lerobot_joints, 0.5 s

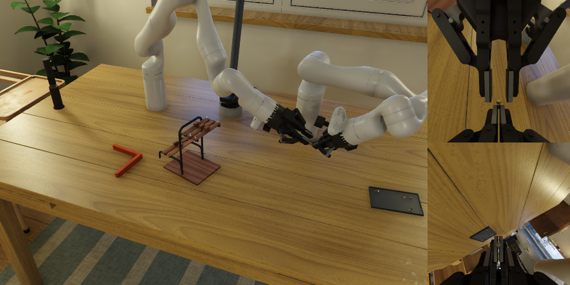R joints 53 50 -3 87 -90 37 -89, 306 355 149, -20 80 -57, -88 10 46, 18. L joints 103 -91 81 107 41 101 49, 301 402 129, -42 -59 -68, -88 10 46, 2. Camera 1344 449 814, -77 -30 -57, -36 93 -1
{"right_j1.pos": 53.0, "right_j2.pos": 50.3, "right_j3.pos": -3.1, "right_j4.pos": 87.2, "right_j5.pos": -89.7, "right_j6.pos": 36.9, "right_j7.pos": -89.1, "right_grip.pos": 21, "left_j1.pos": 102.7, "left_j2.pos": -91.2, "left_j3.pos": 80.9, "left_j4.pos": 106.7, "left_j5.pos": 40.8, "left_j6.pos": 100.7, "left_j7.pos": 48.6, "left_grip.pos": 2}

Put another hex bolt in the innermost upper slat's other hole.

{"right_j1.pos": 53.7, "right_j2.pos": 51.7, "right_j3.pos": -3.3, "right_j4.pos": 85.9, "right_j5.pos": -90.0, "right_j6.pos": 36.3, "right_j7.pos": -89.2, "right_grip.pos": 21, "left_j1.pos": 102.7, "left_j2.pos": -91.2, "left_j3.pos": 80.9, "left_j4.pos": 106.7, "left_j5.pos": 40.8, "left_j6.pos": 100.7, "left_j7.pos": 48.6, "left_grip.pos": 0}
